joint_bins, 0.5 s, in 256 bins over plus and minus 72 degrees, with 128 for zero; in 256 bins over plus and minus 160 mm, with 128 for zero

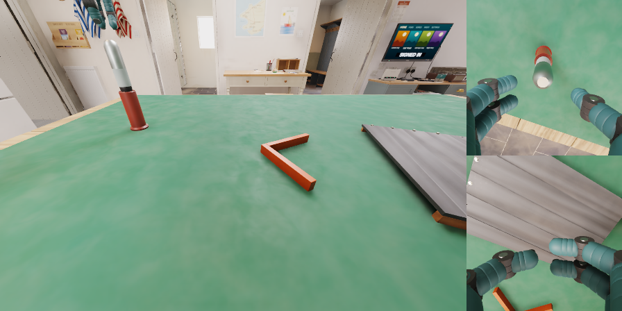R joints 84 110 -57 119 106 -83 -153, 403 -405 163, 0 0 -100, -99 -11 0, 10, tips 0 -14 130, 12 13 131, -12 13 131. L joints 116 61 -68 65 -85 104 -129, 620 272 248, 0 0 -100, -94 -34 0, 56, tips 0 37 146, 12 -36 147, -12 -36 147. Torso joints 395. Base. Camera 187 -1 181, 84 -1 -54, -1 -100 0

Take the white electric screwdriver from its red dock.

129 128 129 128 128 127 128 21 128 128 128 128 128 128 128 128 128 130 129 125 129 130 126 128 113 128 128 128 128 128 128 128 128 128 126 128 128 128
